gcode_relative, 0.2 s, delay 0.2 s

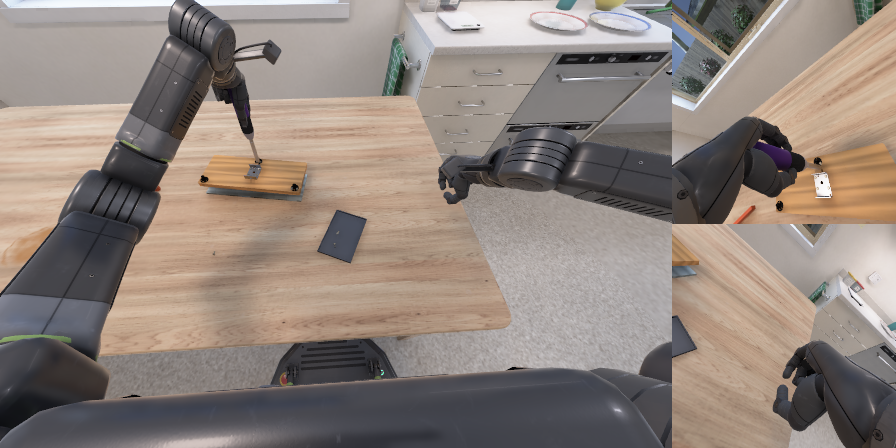R 441 -286 143, 0 0 -100, 100 0 0, 2, tips 18 34 107, 18 60 108, 7 43 74, -10 40 66, -21 39 60. L 654 194 221, -3 9 -100, -98 -17 1, 23, tips 15 -28 124, 24 -66 125, 6 -66 124, -10 -43 56, -22 -42 51. Base. Head -3 53. Camera 107 -6 560, 53 -3 -85, -6 -100 0

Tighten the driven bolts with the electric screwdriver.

T1 G91 G1 X0.0 Y0.0 Z0.0 A0.0 B0.0 C0.0 S2.7
T2 G91 G1 X0.0 Y0.0 Z0.0 A0.0 B0.0 C0.0 S7.7
T2 M100 (thumb) -0.7 0.9 1.0
